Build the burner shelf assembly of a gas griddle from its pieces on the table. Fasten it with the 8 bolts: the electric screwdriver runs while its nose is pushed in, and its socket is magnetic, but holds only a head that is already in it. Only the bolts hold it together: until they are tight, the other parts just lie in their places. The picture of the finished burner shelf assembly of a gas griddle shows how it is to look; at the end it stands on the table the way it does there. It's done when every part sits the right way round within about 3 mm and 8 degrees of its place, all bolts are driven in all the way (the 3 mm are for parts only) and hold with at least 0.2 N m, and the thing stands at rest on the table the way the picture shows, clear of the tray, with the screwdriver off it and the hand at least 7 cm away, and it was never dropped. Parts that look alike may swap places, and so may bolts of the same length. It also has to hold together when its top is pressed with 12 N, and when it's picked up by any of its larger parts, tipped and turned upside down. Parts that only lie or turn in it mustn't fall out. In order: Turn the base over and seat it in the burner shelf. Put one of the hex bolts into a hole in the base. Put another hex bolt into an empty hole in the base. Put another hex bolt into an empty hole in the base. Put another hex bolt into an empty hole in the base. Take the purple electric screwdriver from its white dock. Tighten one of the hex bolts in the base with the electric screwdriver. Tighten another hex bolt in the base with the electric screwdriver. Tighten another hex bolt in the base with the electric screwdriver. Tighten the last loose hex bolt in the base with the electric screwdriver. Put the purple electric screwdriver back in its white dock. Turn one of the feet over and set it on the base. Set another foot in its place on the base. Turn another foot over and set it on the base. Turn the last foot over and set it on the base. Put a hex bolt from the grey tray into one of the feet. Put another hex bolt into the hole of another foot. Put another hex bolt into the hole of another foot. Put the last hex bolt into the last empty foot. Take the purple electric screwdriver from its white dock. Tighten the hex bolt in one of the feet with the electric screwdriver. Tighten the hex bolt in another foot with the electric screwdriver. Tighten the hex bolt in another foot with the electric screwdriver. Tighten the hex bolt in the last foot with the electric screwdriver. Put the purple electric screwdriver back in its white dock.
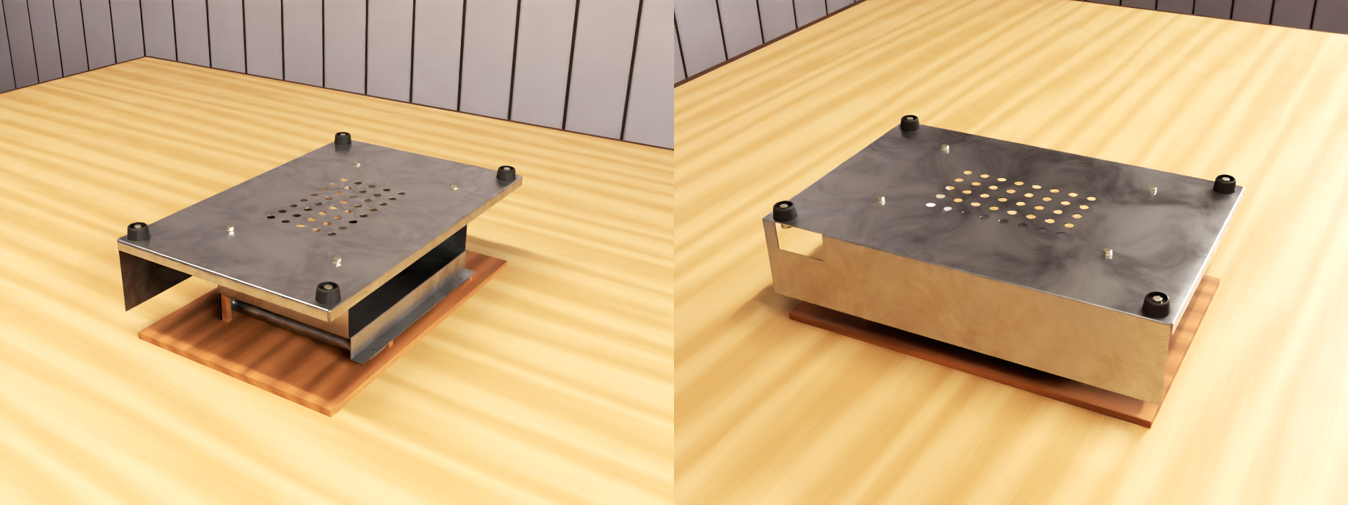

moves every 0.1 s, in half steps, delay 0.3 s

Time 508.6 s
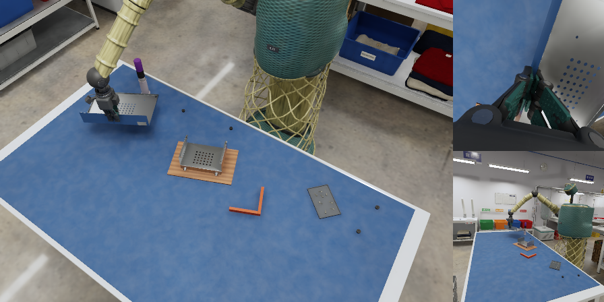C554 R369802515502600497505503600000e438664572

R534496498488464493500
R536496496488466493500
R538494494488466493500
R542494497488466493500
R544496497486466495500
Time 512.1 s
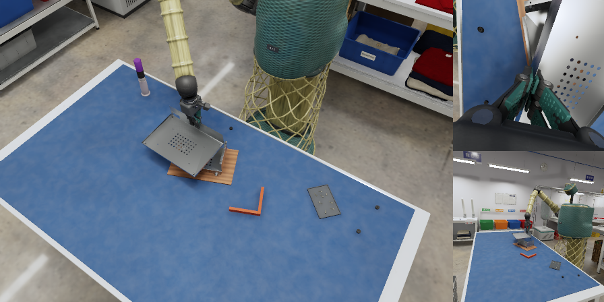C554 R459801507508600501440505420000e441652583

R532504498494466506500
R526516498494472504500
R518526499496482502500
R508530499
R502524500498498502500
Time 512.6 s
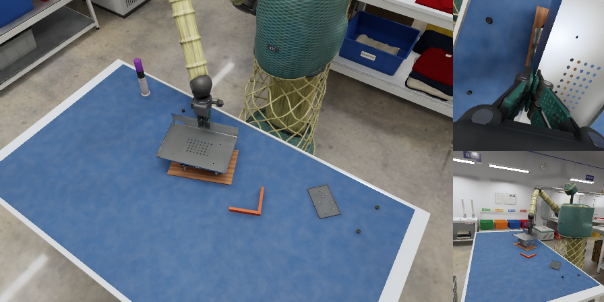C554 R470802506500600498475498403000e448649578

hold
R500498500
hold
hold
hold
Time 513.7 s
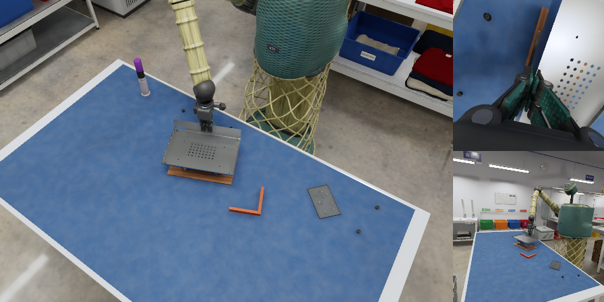C554 R472808506499600497481497402000e450652572

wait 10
R500500500
R500510500
R500514500
hold
hold
hold
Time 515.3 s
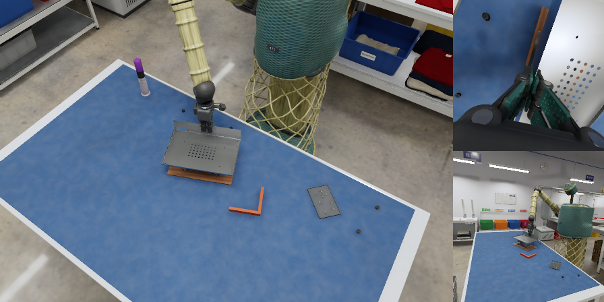C554 R472810506500600497481497402000e450652572

hold
hold
R500500500
R500502500
R500504500
R502506500
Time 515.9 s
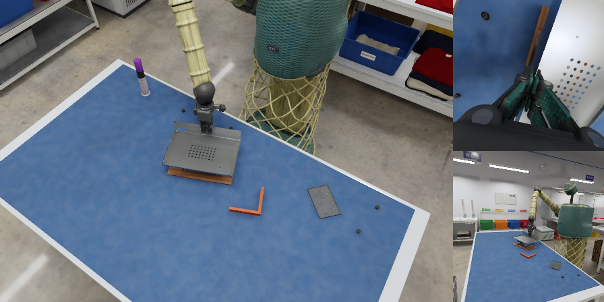C554 R472811505500600497481497402000e450653571

R500496500
R500496500
hold
hold
hold
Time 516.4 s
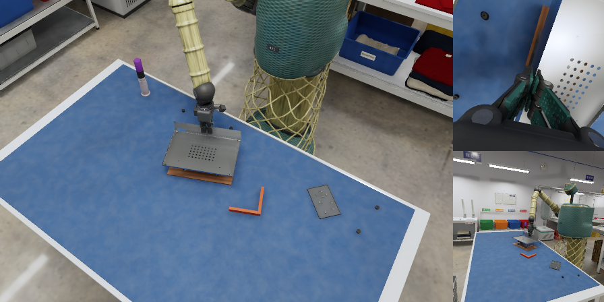C554 R471811506500600497481497402000e450653570

hold
R500498500498500500528
R500500500500500500500
hold
R502500500
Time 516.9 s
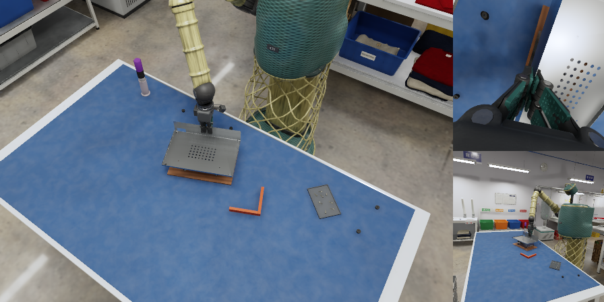C554 R471812506500600497481497402000e451653570

hold
hold
hold
hold
hold
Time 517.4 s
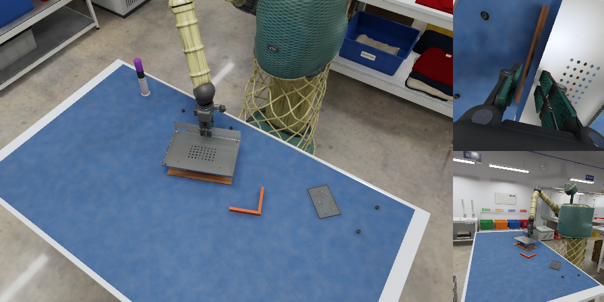C554 R472811506500600497481497402034e451653570

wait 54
R500496500
R500478500
R500458500
R502440500
R500432500502502500500
R490436499508512499500
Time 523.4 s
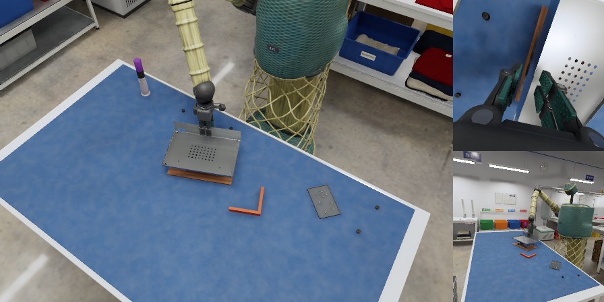C554 R471808505500600497481497402034e450652572

R476448498516526495503
R464464496521538487500
R458476495523548479494
R452486497522552471500
R448494497520552465494
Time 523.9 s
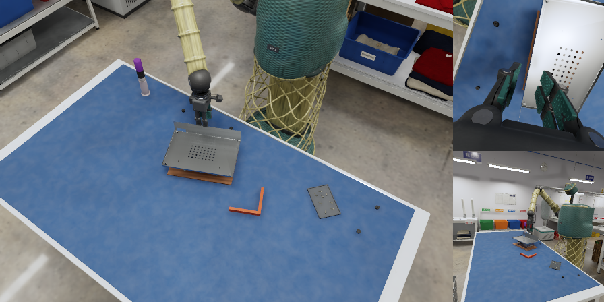C554 R468792505502600504468505405037e447647582

R444502496521550459500
R444508494519548457500
R442514494519546455500e412598534
R442518494517544453500
R440520492517542451500
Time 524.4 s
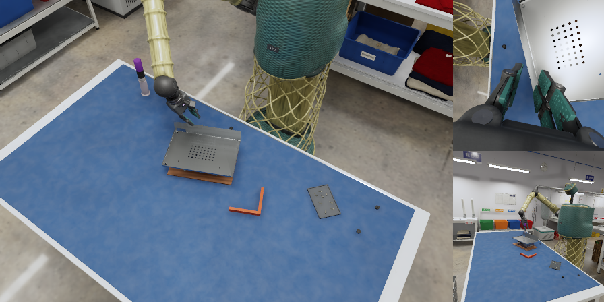C554 R454790504537591516435538434030e428661589

R439522490517540449497
R439526490515540447500
R436532492516538445500
R434540492518534445500
R438548492518530445500
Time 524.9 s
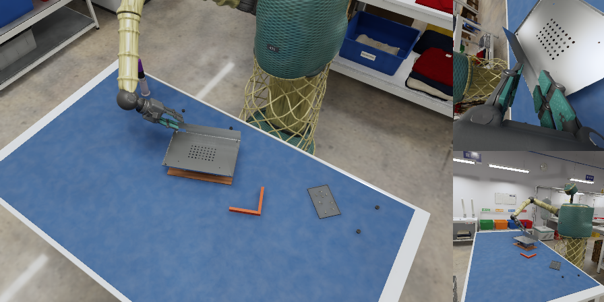C554 R438794502578563506442575470027e407688597

R448552493513526449500
R458552495511520453500
R472550494509516460500
R490552493506512470500
R510550493503506482500
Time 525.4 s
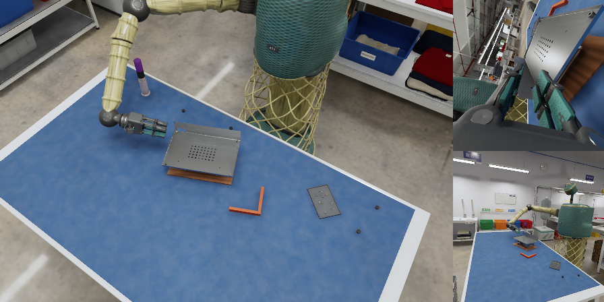C554 R422806500597519487480598495027e398720599

R524548494
R526538494500502498500
R522526497
R512512499
hold
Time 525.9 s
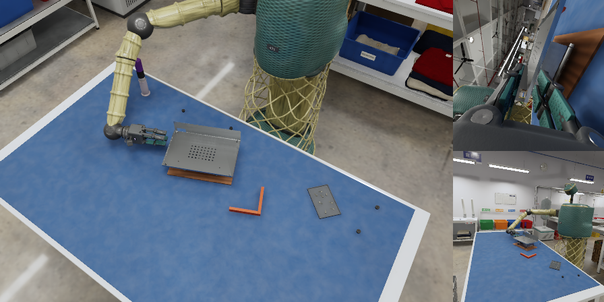C554 R422819498598501481499600500027e399740595

hold
hold
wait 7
R506500498
R514500497
R524500496
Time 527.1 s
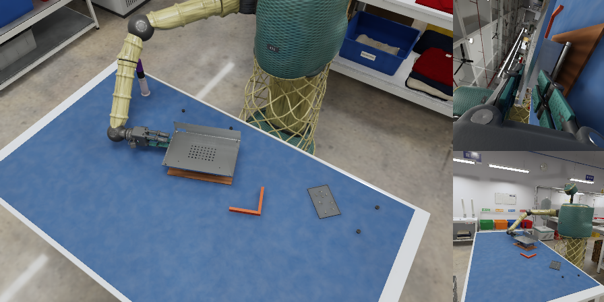C554 R424821498598501481499600500027e399742594

R528500494
R531500492
R531498492
R530498494
R528498496
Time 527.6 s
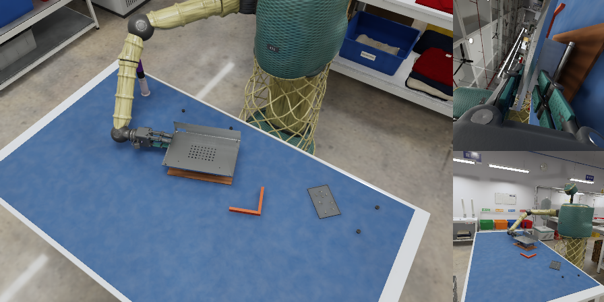C554 R429822497598500481500600500027e399741594

R520498495
R510500497
hold
R500500500500500500473
hold
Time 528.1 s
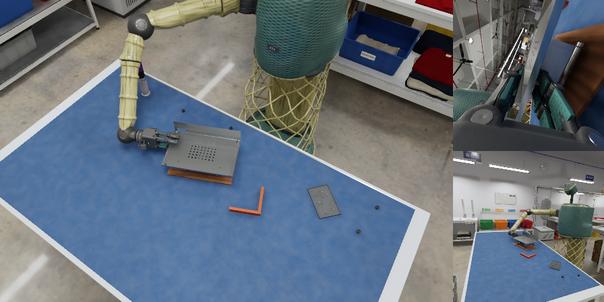C554 R436821495598501481499600500027e399740593

hold
hold
hold
hold
R502500500
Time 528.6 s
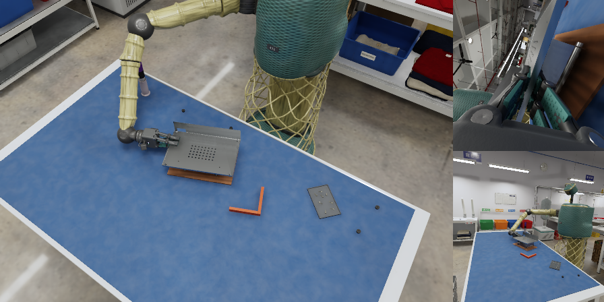C554 R436821495598501481499600500006e399740593

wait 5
R502494500
R502482500500498500500
R502468500502500502500
R502458500502500506500
R502446500503500512500
R500434500505500516500
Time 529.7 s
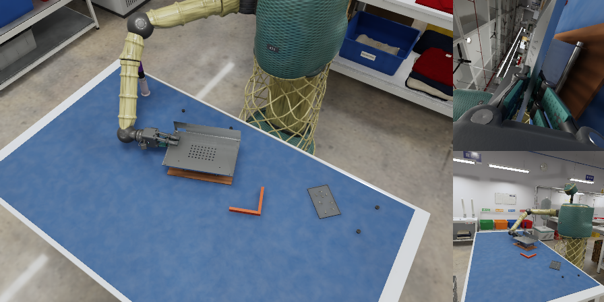C554 R436820495598503481497600501006e399738593

R500418500507500522500
R500406500508500527500
R500398500510500529500
R502396498512500529500
R502396498516502529500
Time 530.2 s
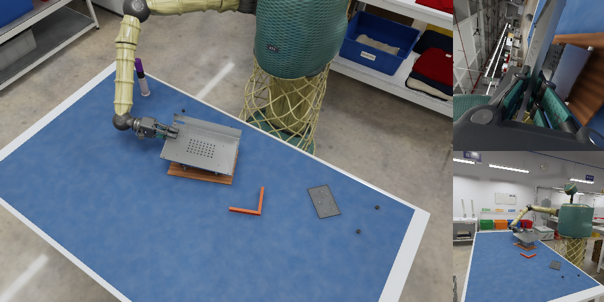C554 R436805495596521481480598507006e398717599

R500396498518506531500
R500396496520508531500
R500396496524512532500
R500402494526516532500
R500406494528520532500
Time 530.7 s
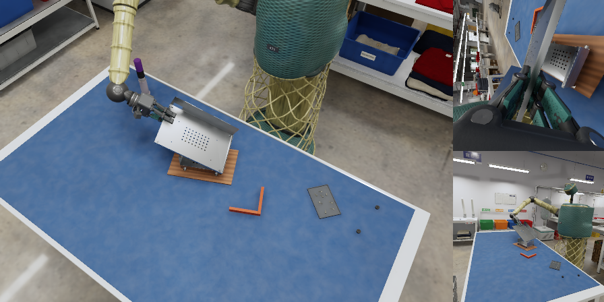C554 R435778495583554483450584521006e408682604

R498418494530526530500
R498430494528530528500
R499442492527534524500
R499452492527538522500
R497464490525542518500
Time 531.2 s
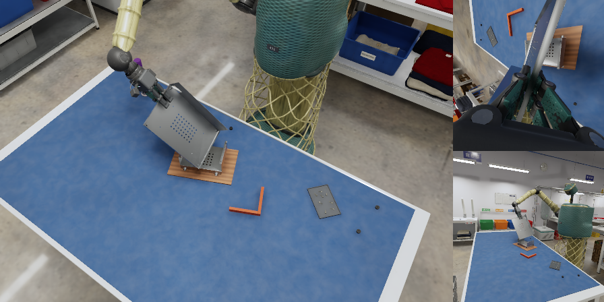C554 R434753494557581488433554551006e433648602

R499472490523544516500
R499480492521546513500
R499484492519548509500
R499488492518548507500
R497490492516548505500
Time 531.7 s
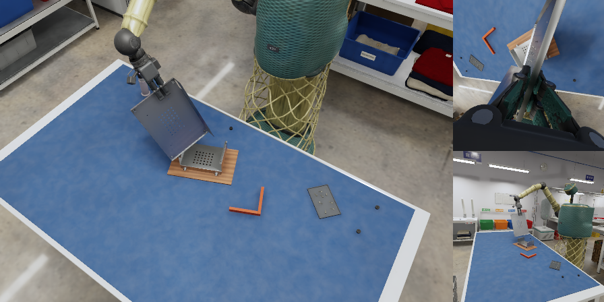C554 R433741493537593492448527581006e459632593

R499494492516550503500
R501496492514550501500
R501496492514550499500
R498496494514550497500
R499498492512550497500
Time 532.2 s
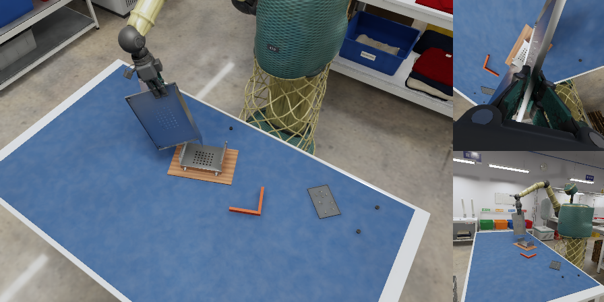C554 R433738490525597495494507600006e477629583

R499498492512550495500
R500496494513550491500
R500498494513548489500
R498500494515548487500
R499500492515548483500
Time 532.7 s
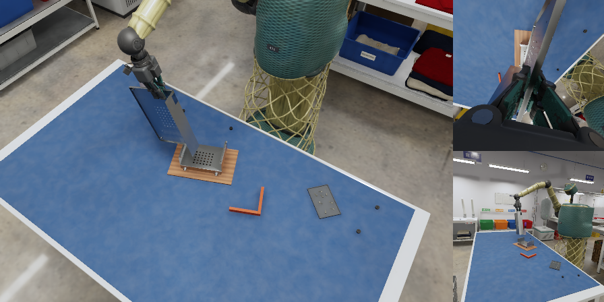C554 R432738488526597495537495593006e486631575

R501502492515546479500
R500508494516544475500
R498514494514542473500
R500522494514538469500
R500532494516534465500
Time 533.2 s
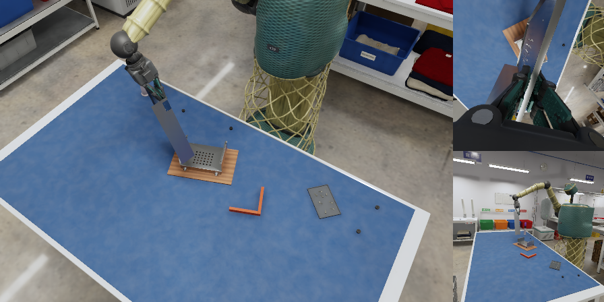C554 R432739486538592494575473560006e485635569

R500542494517532461500
R500550494515528459500
R500556496515524457500e425562483
R500560496513520453500
R502566496511516451500
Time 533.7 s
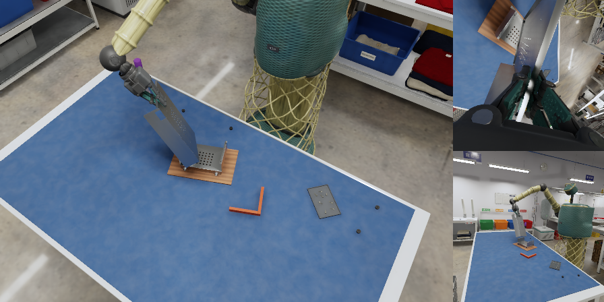C554 R432746484561578489578442525006e472644565

R502572498509512448500
R502580498507510448500
R500588498503506448500
R502594498499504448500
R502592498499504452500e413640508
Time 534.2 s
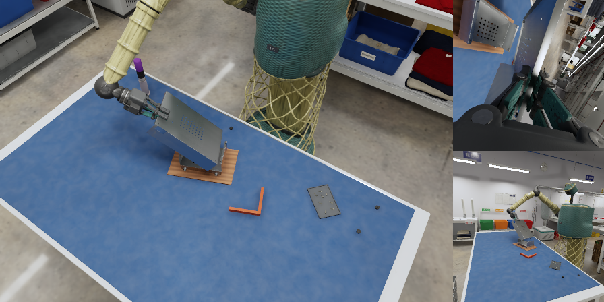C554 R433764483587546485547412503006e449665561

R502586500497502458500e412638526
R500572502494502466500e424628533
R500558500496502472500e444610530
R502542500497502478500e462590524
R502528500497502484500e475564518
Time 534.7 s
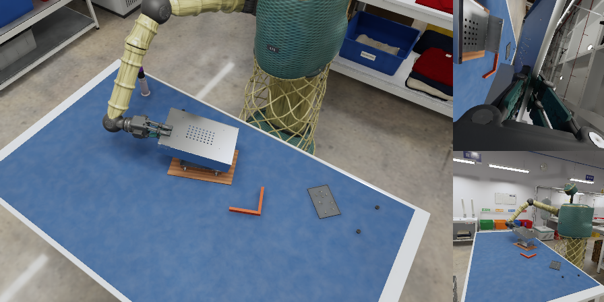C554 R433789482598504482504400501006e425701561

R502516500499502488500
hold
hold
R502498500500500496500
R502498502500500494500
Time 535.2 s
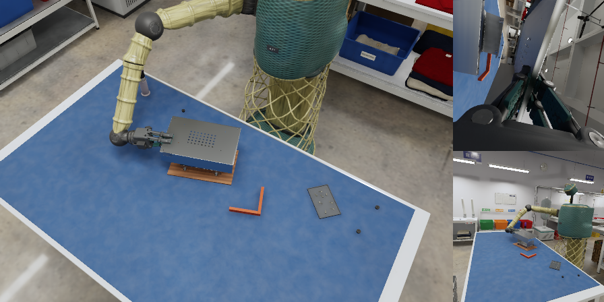C554 R433800482597486481487401503006e416721567

hold
hold
hold
hold
hold
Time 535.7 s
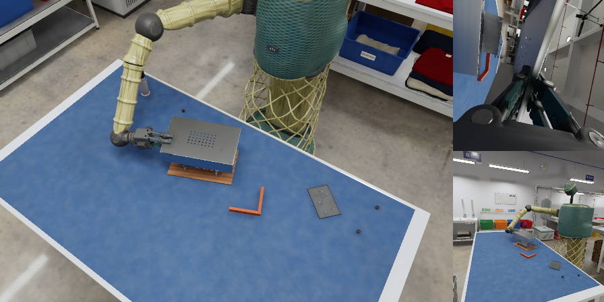C554 R433801482597485481485401502006e416722567

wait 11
R502502498
R502520498
R502538498
R500550498
R500550498500502498500
R500542500
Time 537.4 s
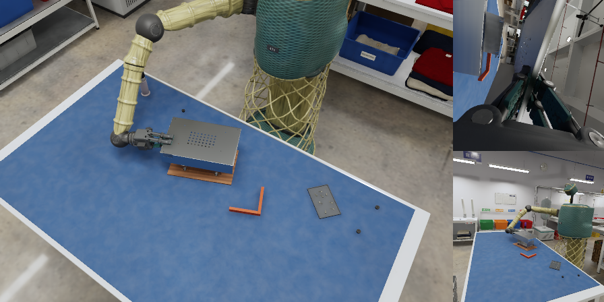C554 R433803482597485481486401503006e416724566

R500526500
R502512500
hold
hold
hold
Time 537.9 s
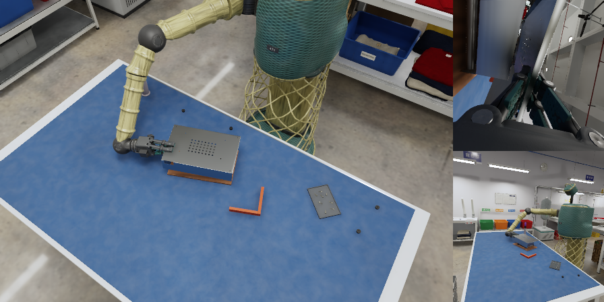C554 R433815482597486480486401502006e417735564

hold
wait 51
R502504500
R502512500
R502514500
R502512502
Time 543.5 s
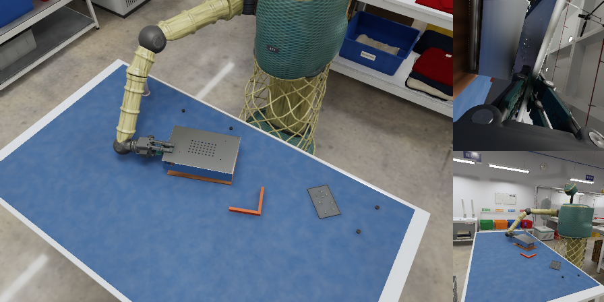C554 R433815481597486480486401502006e417735564

R502510502
R502508500
R502508500
R502510500
R500510500
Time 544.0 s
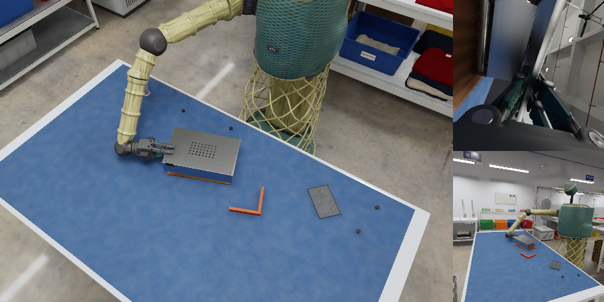C554 R433819482597486480486401502006e417738563

R500510500
hold
hold
hold
hold
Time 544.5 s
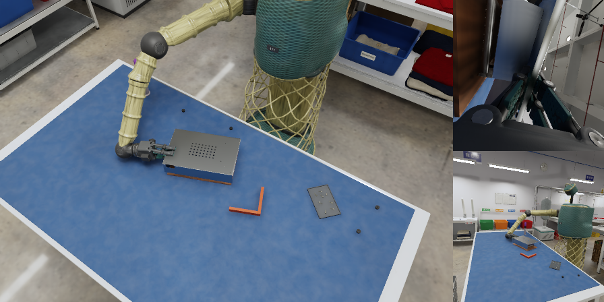C554 R433822482597484481484401503006e418742563

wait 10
R500502500500500504519
hold
hold
hold
hold
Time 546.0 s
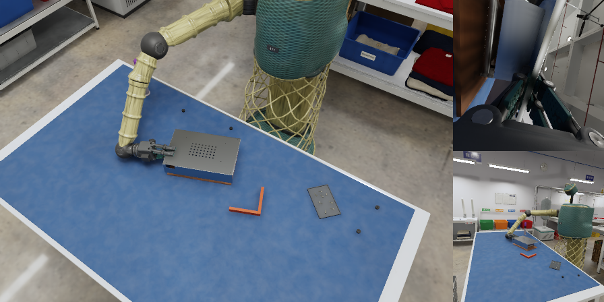C554 R433822482597484481485401503006e418742563

R502498500
hold
hold
hold
hold
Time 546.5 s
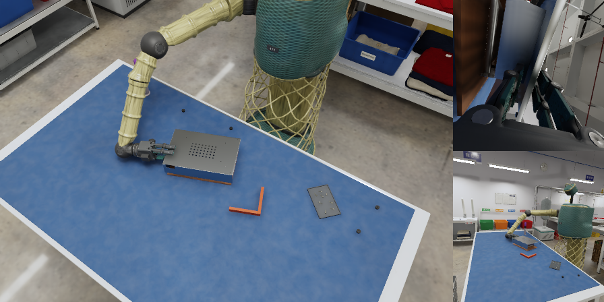C554 R433822482597486481486401503025e418742563

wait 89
R498500500502500504500
R490502501503500510500
R482502505503500514500
R473502508503500516500
R465500508503500516500
R455494509501500510500
R453482511
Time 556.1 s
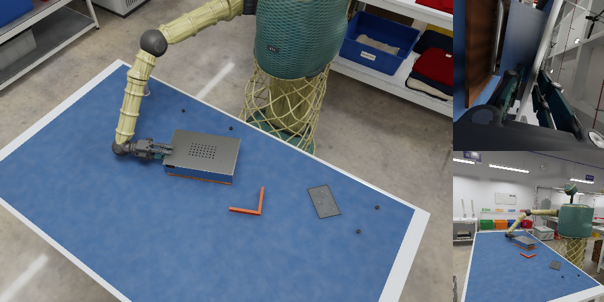C554 R430823482598494480494400501025e417739563

R463458510
R476434504
R486418503
R492416503
R496428502
